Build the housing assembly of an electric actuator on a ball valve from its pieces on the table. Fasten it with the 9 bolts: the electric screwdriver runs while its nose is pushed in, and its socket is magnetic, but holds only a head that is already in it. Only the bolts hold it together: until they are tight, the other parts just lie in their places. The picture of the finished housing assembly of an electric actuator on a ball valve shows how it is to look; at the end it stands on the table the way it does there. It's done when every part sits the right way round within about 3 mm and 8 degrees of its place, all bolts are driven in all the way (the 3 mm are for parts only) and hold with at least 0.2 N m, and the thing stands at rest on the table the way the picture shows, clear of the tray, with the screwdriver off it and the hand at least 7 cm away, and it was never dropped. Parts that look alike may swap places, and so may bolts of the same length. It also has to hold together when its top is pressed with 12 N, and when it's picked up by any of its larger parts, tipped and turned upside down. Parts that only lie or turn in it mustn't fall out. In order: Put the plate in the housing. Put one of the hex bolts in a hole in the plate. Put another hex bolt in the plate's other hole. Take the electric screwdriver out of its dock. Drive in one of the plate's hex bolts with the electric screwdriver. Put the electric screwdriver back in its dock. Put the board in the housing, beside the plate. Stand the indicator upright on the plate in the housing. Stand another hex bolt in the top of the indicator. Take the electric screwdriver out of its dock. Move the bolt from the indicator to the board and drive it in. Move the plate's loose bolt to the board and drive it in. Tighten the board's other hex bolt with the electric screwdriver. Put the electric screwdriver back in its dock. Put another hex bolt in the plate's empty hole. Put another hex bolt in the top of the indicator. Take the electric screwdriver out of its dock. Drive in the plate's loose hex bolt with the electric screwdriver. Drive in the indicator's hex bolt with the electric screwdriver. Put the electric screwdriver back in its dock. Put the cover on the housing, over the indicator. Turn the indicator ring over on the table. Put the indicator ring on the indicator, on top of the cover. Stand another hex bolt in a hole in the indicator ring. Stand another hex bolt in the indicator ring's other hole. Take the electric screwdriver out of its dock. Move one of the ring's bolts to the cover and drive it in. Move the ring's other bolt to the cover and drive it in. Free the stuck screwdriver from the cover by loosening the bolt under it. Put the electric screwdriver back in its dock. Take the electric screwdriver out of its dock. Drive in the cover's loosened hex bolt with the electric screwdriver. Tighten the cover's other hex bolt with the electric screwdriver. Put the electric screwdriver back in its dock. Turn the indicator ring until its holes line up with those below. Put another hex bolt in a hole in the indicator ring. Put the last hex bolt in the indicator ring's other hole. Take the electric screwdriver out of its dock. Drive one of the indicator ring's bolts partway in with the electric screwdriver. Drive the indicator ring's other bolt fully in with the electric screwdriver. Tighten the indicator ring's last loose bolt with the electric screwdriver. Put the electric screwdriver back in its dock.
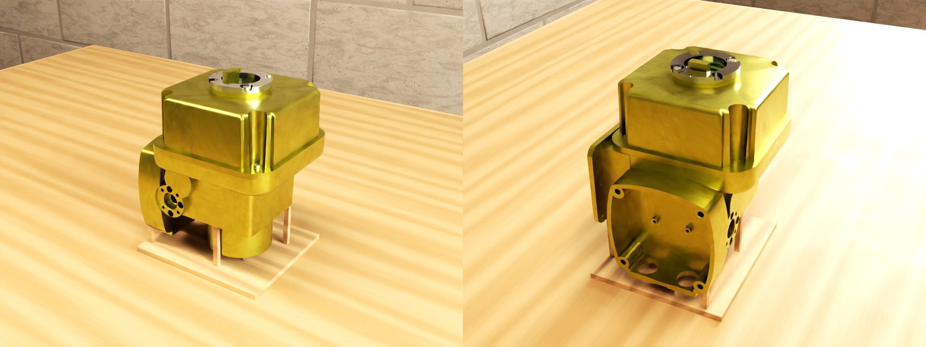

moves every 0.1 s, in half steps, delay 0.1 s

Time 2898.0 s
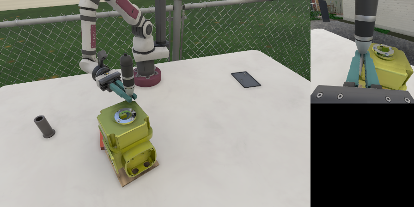C541 R479589359571516431430499428010

hold
hold
hold
hold
hold
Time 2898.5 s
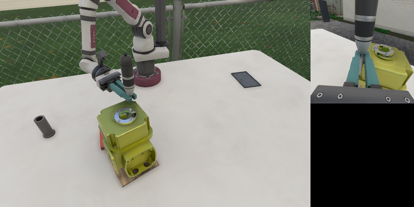C541 R479589359571516431430499428010

hold
hold
hold
hold
hold
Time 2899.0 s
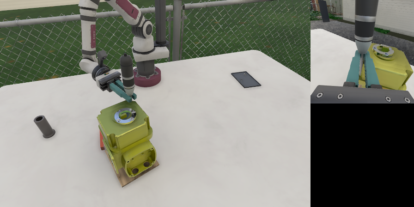C541 R479589359570516431430499429010

hold
hold
hold
hold
hold
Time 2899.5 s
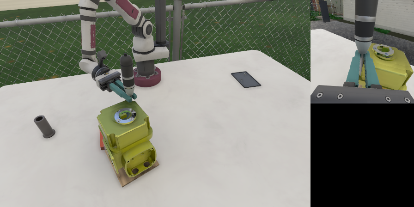C541 R479589359571515431430499428010

hold
hold
hold
hold
hold
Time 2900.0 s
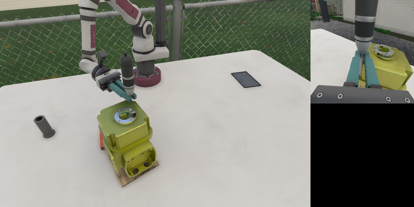C541 R479589359571515431430499428010

hold
hold
hold
hold
hold
